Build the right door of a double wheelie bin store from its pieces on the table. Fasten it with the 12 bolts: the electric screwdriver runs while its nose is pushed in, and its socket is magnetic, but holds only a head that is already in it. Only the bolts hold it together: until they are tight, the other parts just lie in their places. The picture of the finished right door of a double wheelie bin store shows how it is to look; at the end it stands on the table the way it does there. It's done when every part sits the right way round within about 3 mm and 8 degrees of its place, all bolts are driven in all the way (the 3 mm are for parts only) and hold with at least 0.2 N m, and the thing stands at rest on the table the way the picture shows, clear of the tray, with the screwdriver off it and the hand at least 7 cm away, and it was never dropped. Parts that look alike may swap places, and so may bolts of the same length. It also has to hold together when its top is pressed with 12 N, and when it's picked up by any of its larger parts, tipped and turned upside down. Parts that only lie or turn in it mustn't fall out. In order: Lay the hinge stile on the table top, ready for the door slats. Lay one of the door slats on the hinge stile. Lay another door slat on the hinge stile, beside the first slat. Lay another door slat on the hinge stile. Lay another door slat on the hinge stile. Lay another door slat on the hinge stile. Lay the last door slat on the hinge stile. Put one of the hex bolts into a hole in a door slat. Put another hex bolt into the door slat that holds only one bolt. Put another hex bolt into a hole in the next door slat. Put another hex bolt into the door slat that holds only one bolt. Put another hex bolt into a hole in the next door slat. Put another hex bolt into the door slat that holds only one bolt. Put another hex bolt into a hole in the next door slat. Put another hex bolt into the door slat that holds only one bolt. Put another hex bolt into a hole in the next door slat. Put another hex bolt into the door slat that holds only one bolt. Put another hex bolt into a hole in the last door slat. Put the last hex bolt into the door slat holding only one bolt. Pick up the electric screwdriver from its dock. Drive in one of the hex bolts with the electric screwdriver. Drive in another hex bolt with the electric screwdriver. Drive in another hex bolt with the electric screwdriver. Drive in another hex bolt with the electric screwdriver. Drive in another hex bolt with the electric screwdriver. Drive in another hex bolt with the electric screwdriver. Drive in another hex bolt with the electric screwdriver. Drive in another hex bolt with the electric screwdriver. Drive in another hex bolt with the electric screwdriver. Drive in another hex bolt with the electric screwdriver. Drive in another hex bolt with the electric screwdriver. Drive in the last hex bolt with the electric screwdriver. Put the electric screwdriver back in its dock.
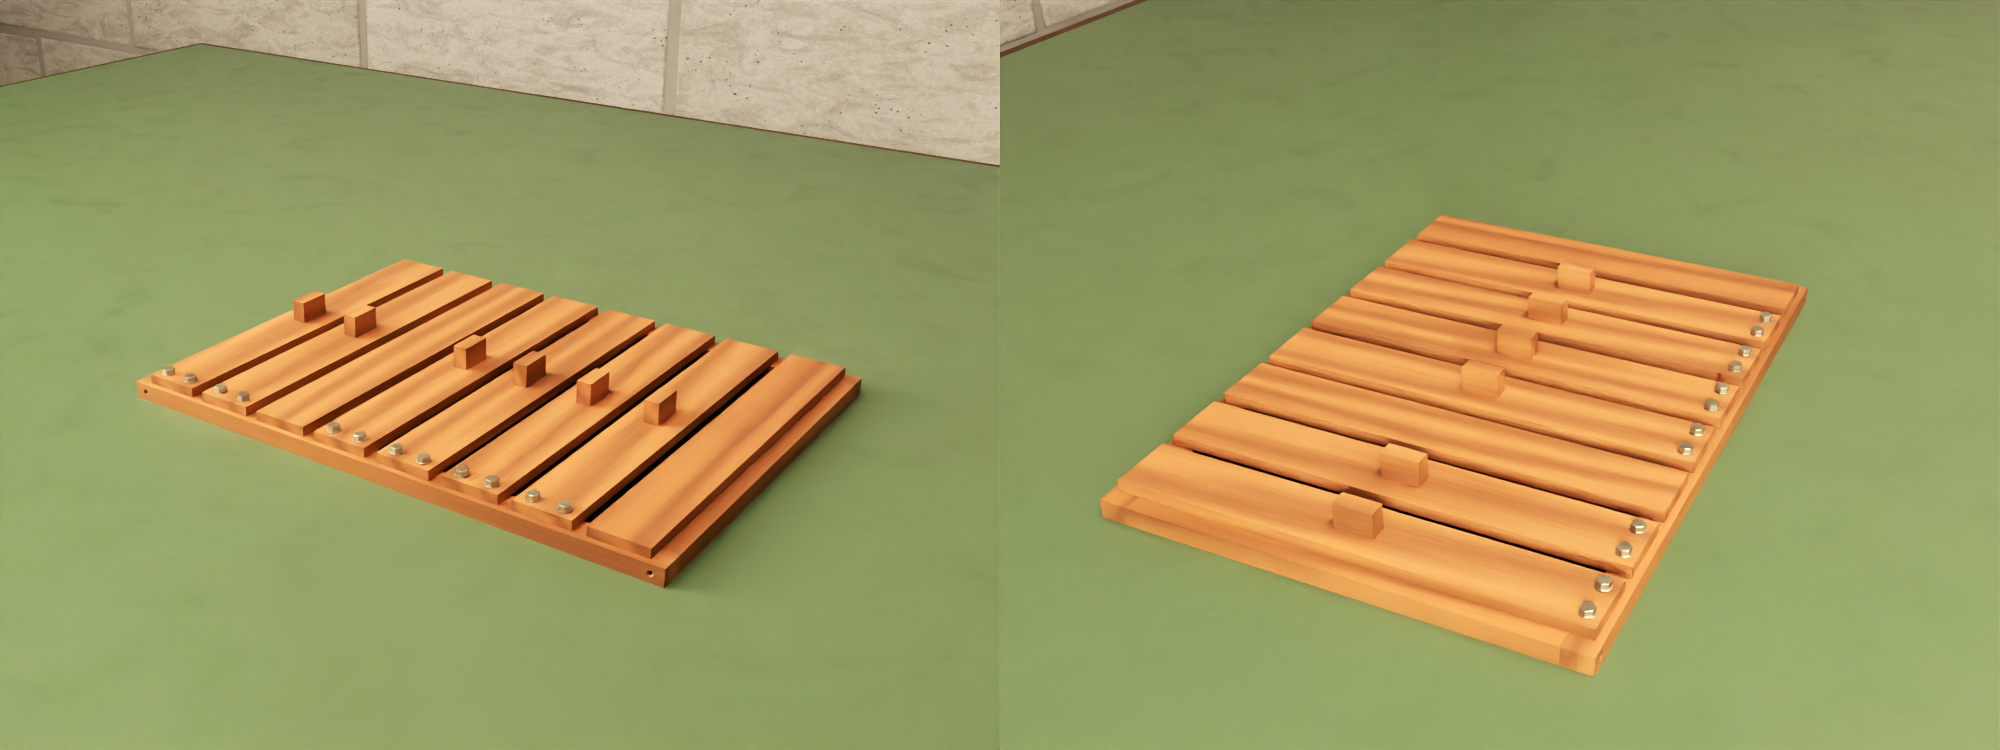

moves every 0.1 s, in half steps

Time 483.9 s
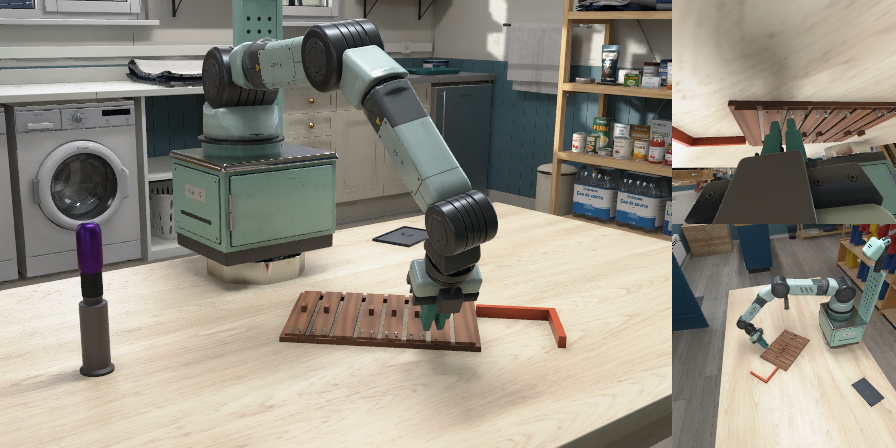C513 R540609543492581558402505480010e503511558

R547486553511448487500
R553490563513440485500
R554494565515440483500
R554494567515442483500
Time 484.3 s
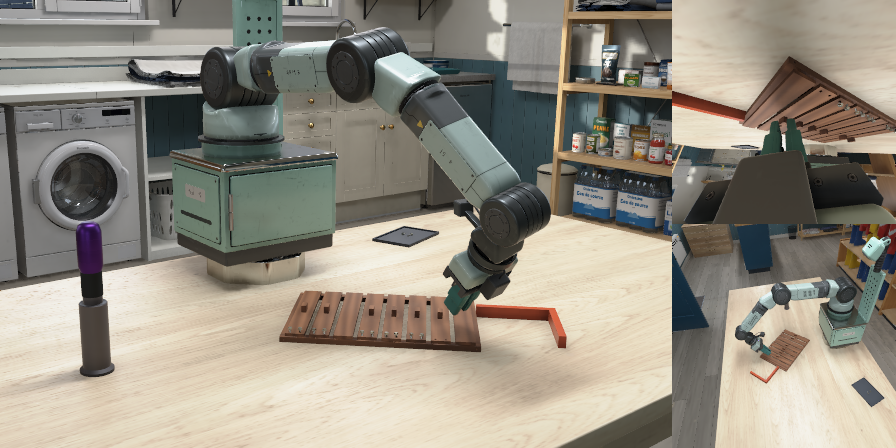C513 R551607556476577559421520442010e513515564

R552496573517442483500
R546500577519442483500
R542502576521442485500
R542500576523442485500
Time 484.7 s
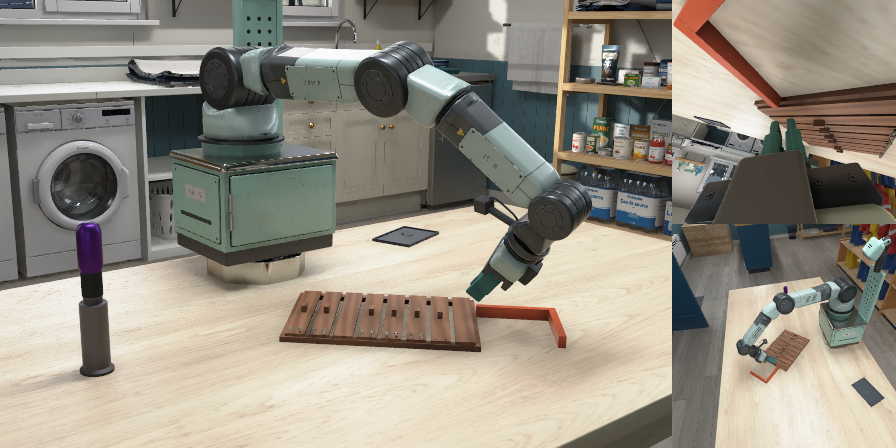C513 R561607573458572556457538418010e524521573

R538498576523444483500
R535496582523444483500
R531498582525444485500
R529498582527444485500
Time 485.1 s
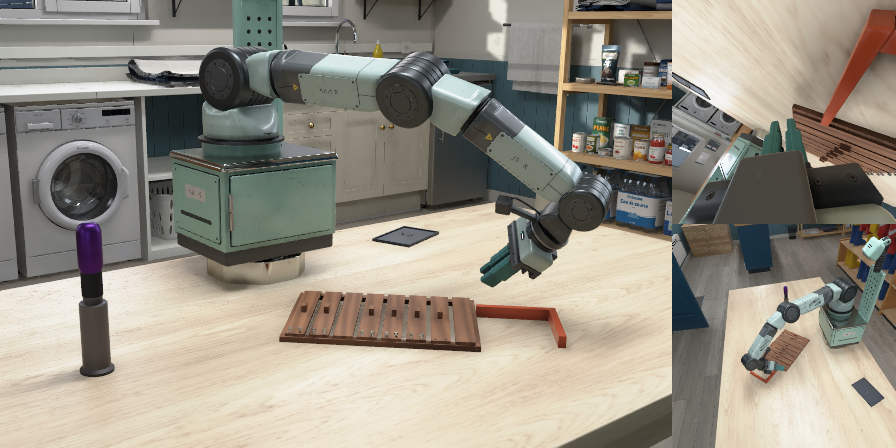C513 R568606590444568548499557418010e533526585

R523500583527444485500
R519500587529444488500
R515500589529446488500
R511500589529446488500
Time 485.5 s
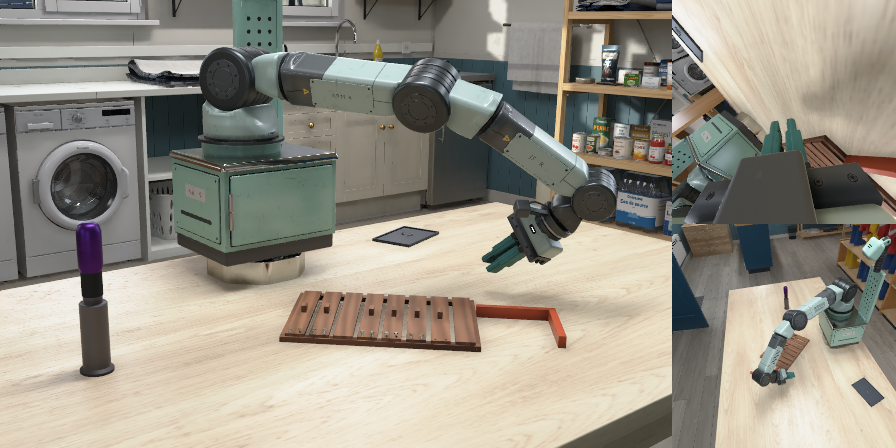C513 R572606609433565536536571439010e540529598

R507500589531446488500
R507500589533446490500
R505498584533448490500
R503496584533448490500
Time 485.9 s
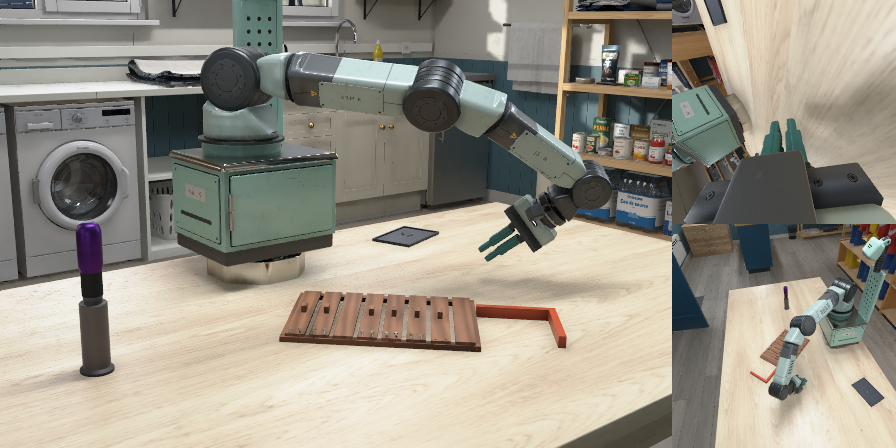C513 R574606628426563523560577479010e545530610

R503498588533446490500
R501500588533446492500
R495498584532448494500
R489496582532448494500
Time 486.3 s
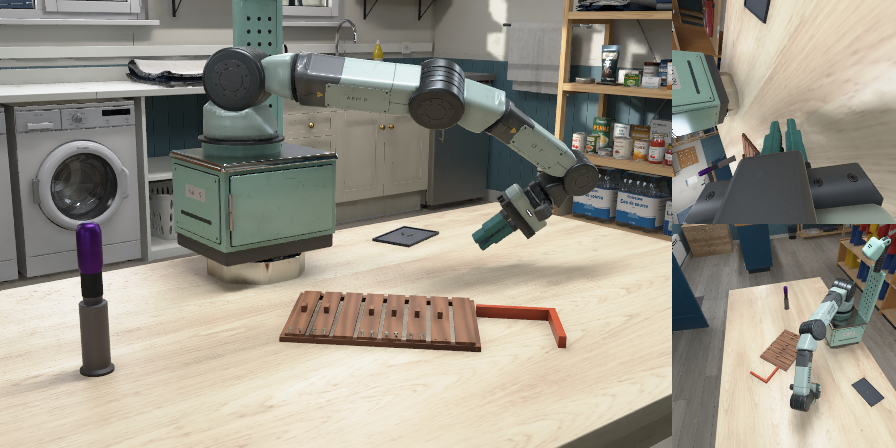C513 R573606647423564508563574523010e548531624

R485496581534446494500
R484498579534446496500
R480500579534446496500
R475500581534446498500
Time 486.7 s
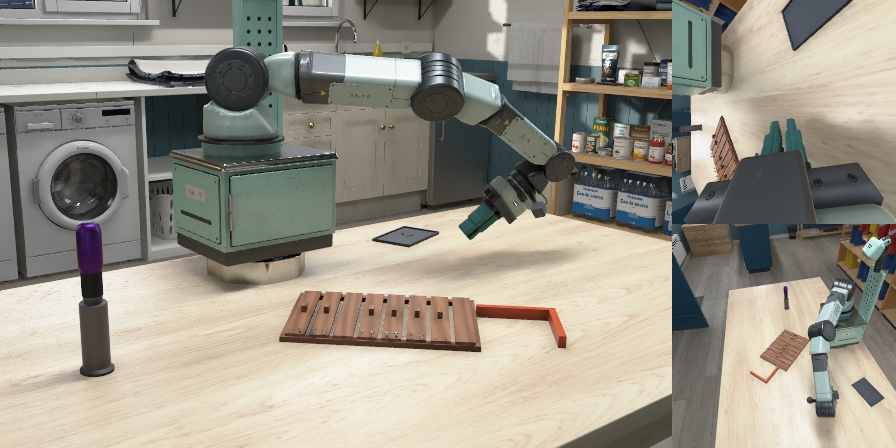C513 R569605665425566493547560565010e549528636

R474502579534446500500
R472506579534446500500e498500542
R468504576534448500500
R464502574532448502500
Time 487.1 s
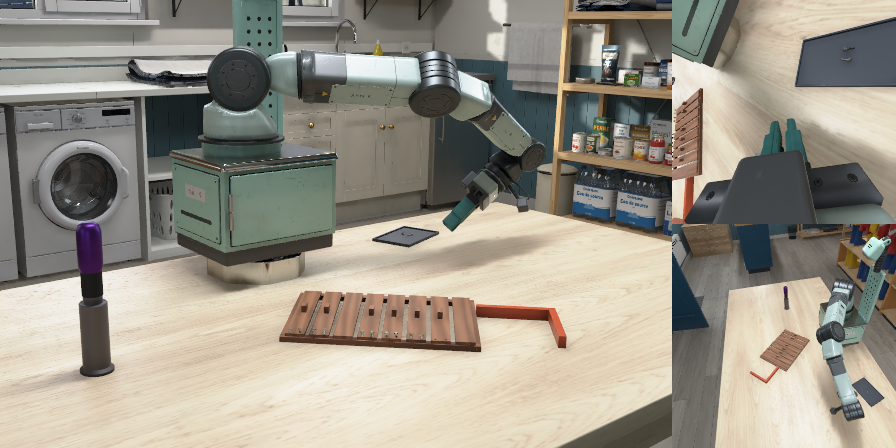C513 R562606682430569480513540591010e548528646

R460502572532446502500
R458506570532446502500
R456508568530446504500
R452510567530446506500
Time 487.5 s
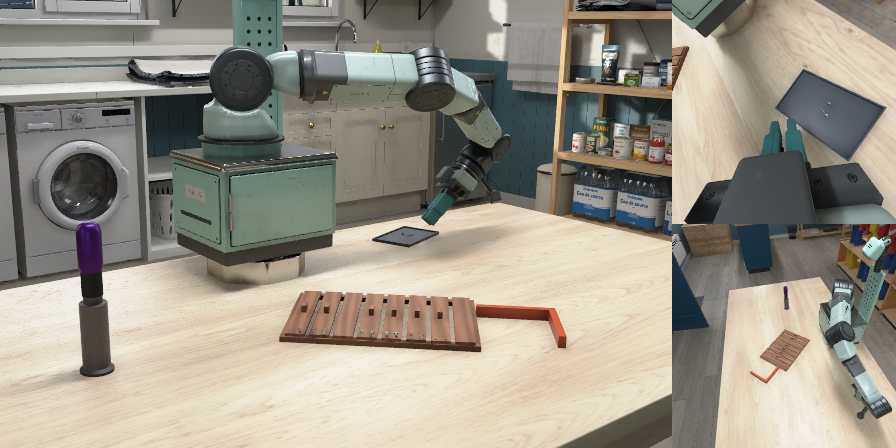C513 R553607697439573469473517595010e547526656

R452516563530446506500
R461518552524454505500
R472514540518466505500
R485508523510482503500
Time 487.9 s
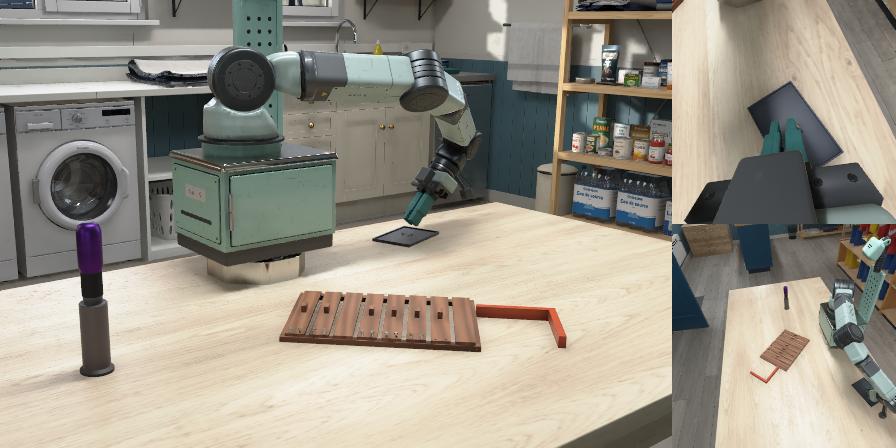C513 R545611708447576464445501583010e544527664

R491504510504492500500
hold
hold
R502500500
hold
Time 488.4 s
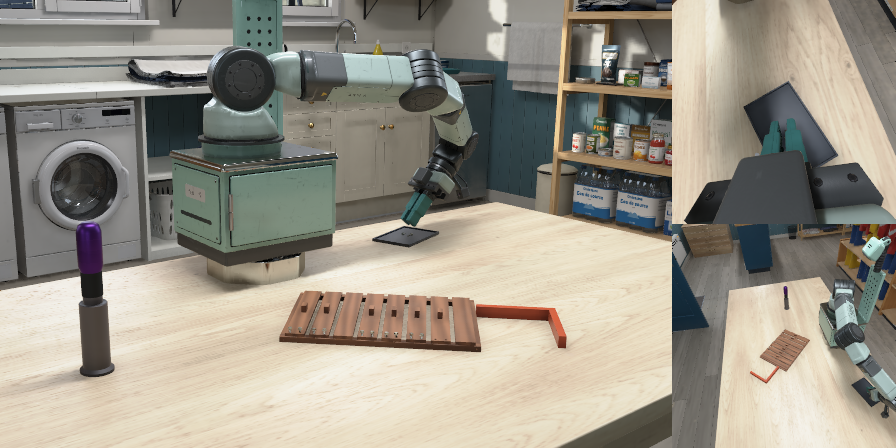C513 R545611708448577463443500582010e544527665

hold
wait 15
R500502500
R500510500
R502518498
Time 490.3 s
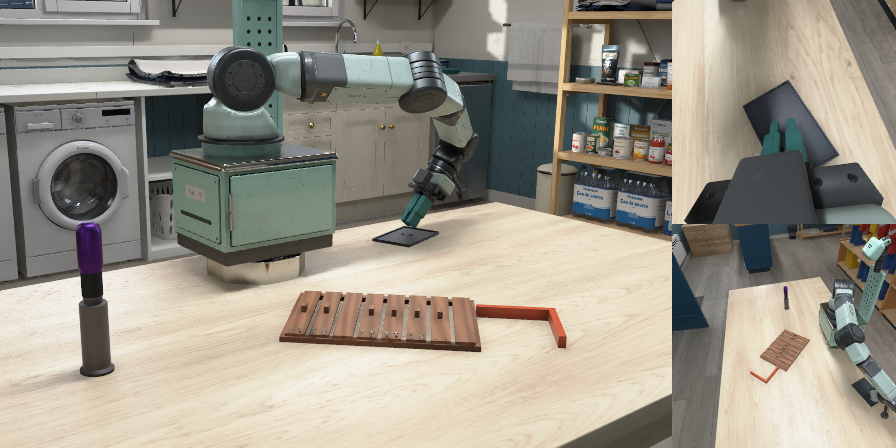C513 R545612708447577463443500582010e544528666

R502520498
R502520498
R502516500
R502510502
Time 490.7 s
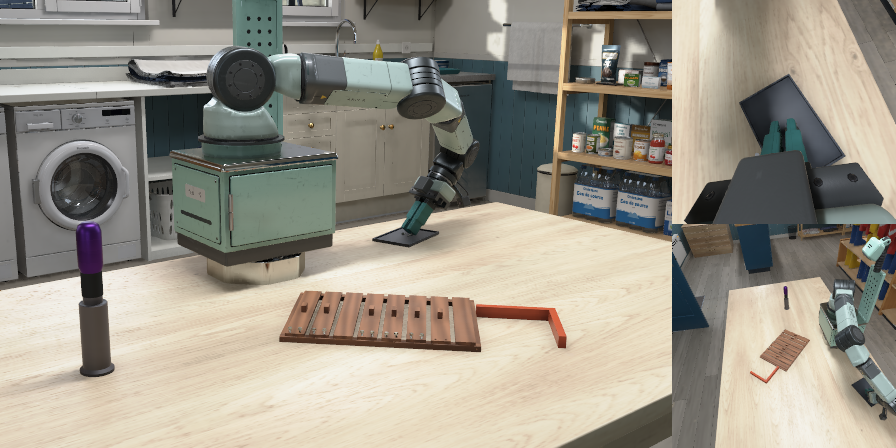C513 R545616708447577463443501582010e543531666

R502506502
R500504500
hold
R500502500
R500502500500500500490
hold
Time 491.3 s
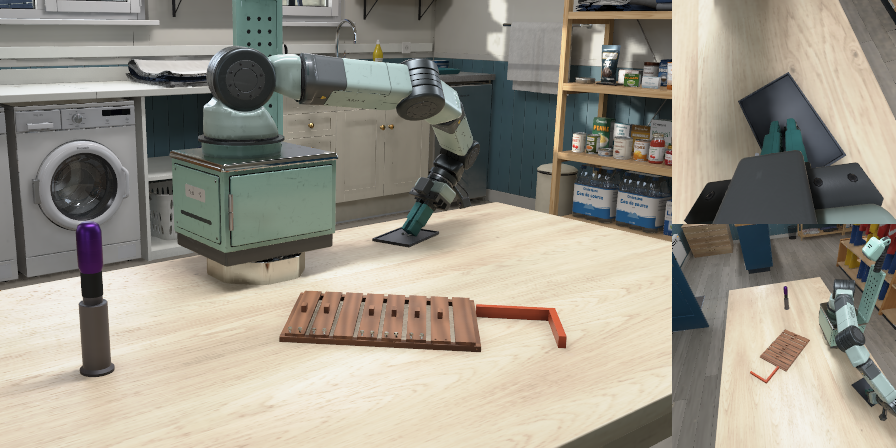C513 R545617708447577463443500582010e543532667

hold
hold
hold
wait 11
R500498500
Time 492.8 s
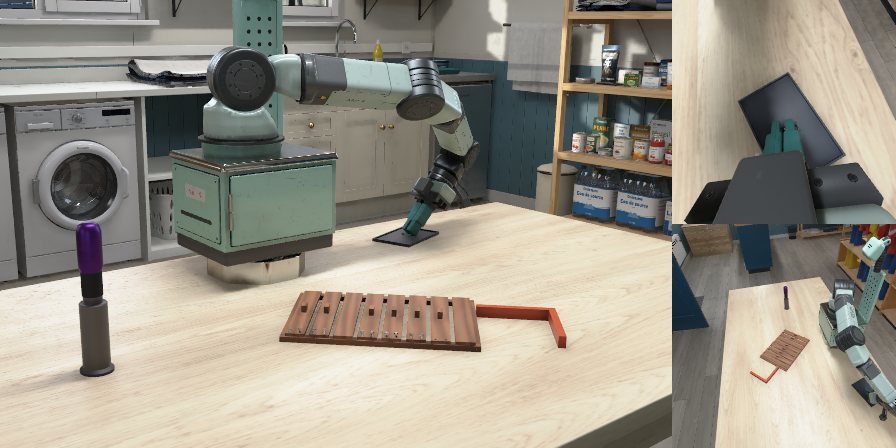C513 R545617708447577463443500582006e543532667

R500492498
R505480490498506498500
R513472483494516496500
R526470469490530493500
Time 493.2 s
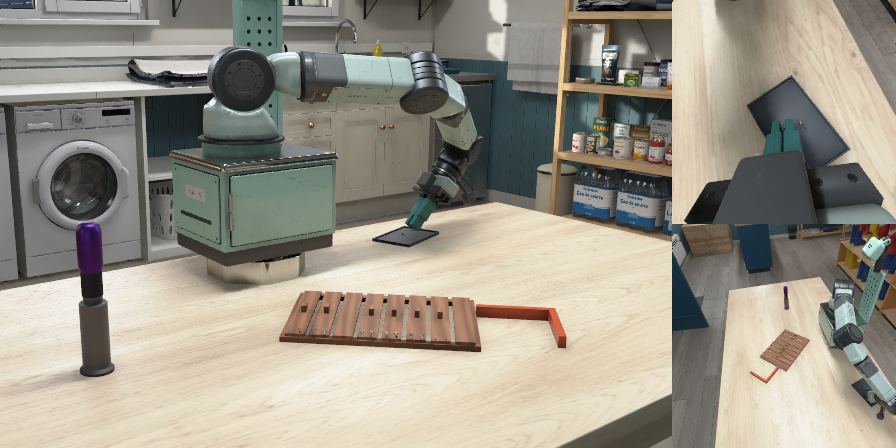C513 R547612706446577465450504587006e544528664

R537472456484544491500
R543476448481554487500e515478441
R543480446479556487500
R543488440477558489500
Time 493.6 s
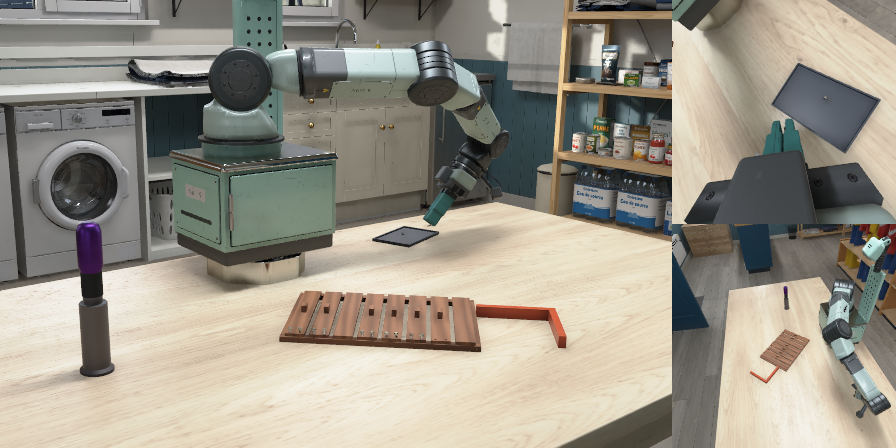C513 R557607694442578477490521597006e547523652

R542494434476560491500
R538498432478556493500
R540500426476558493500
R536498428476558495500
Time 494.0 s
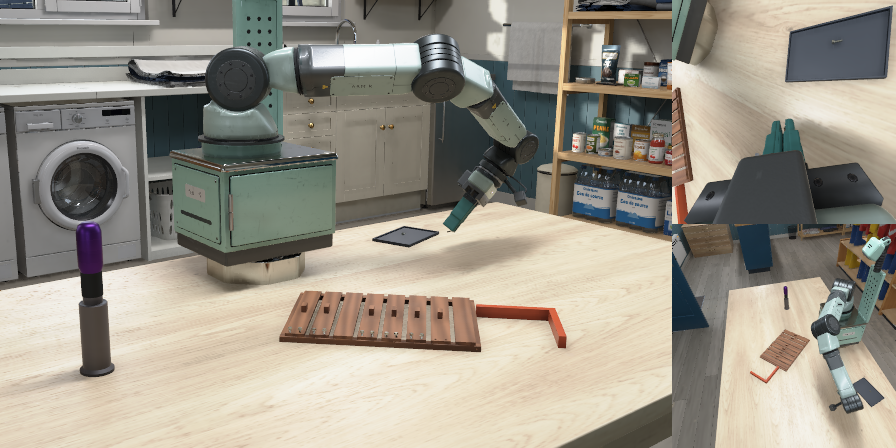C513 R565607678439579490534537587006e548520639

R530496432476558495500
R528500431476558497500
R528500427476556499500
R528500423476558499500
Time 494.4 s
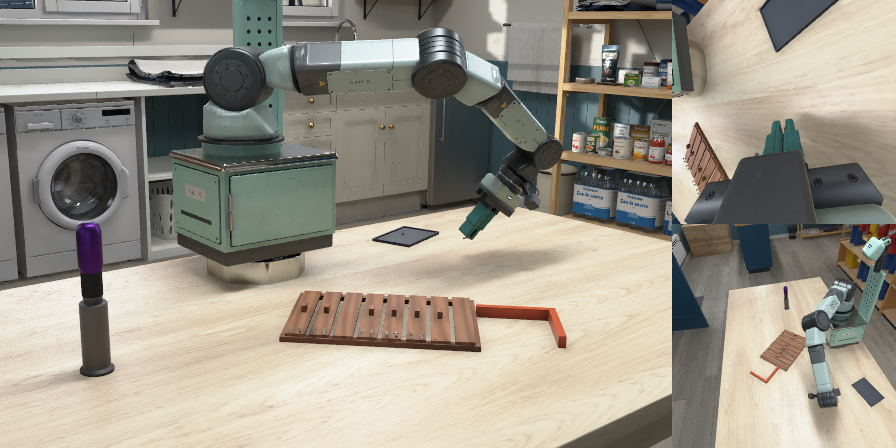C513 R572607663440580503567549556006e548517627

R524502423476558499500
R518502423478558501500
R518498425478558503500
R516498423478560505500
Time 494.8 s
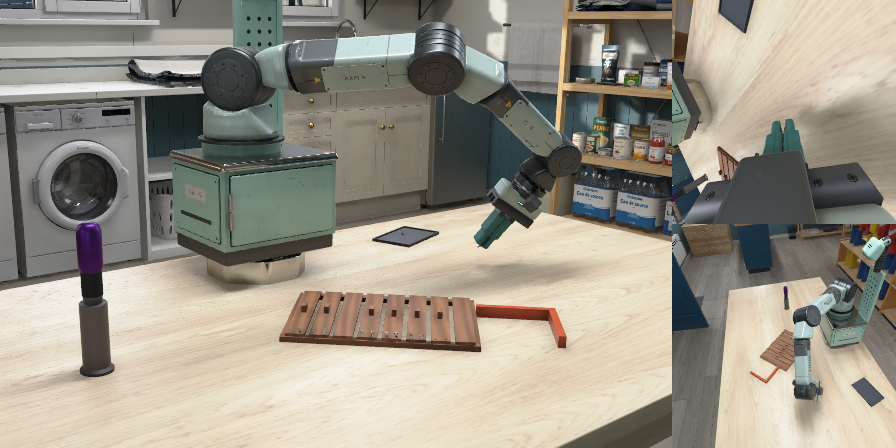C513 R576607646443581515582556512006e546514616

R512500423480558507500
R506502422480558507500e483498445
R502502426479558509500
R500504424479558509500
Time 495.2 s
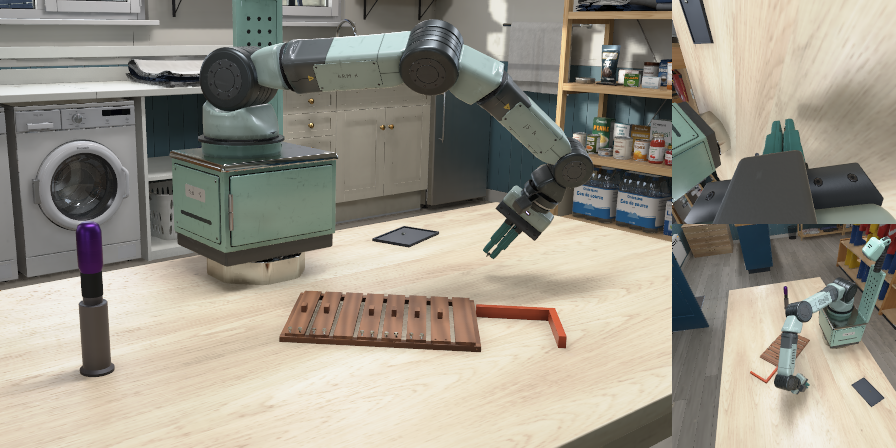C513 R577607629448581528573559466006e542513604

R500504424479558511500
R498502422481558513500
R496500420483556511500
R493500417483558513500
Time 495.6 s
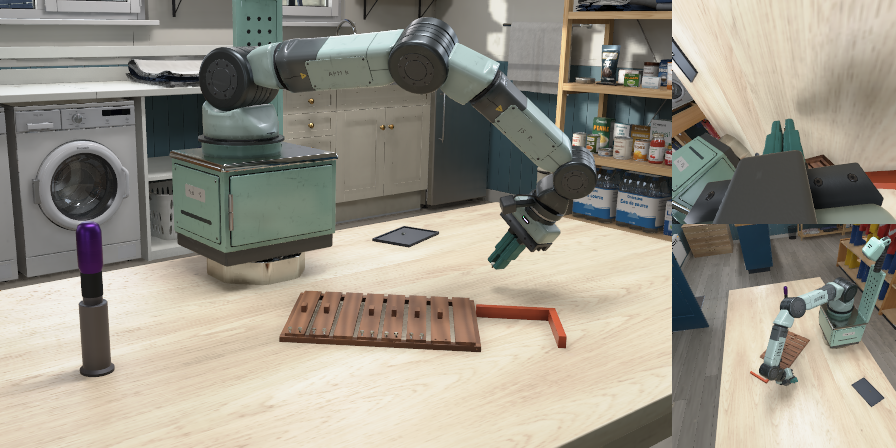C513 R577607611455581538545557431006e538512594

R489500417483558515500
R482502423485558515500
R478502427485560517500
R478500429485560517500
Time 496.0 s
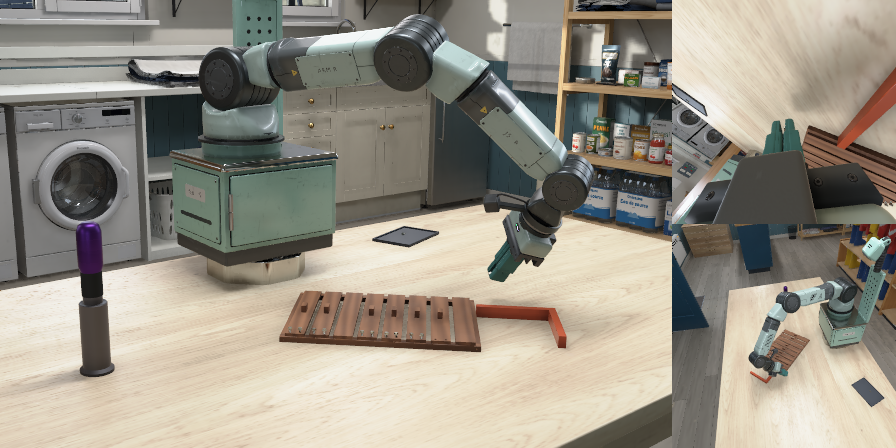C513 R573608595464581546502550414006e532511584

R478498427487558517500
R476498425489558519500
R474500422491560520500
R470502426491558520500
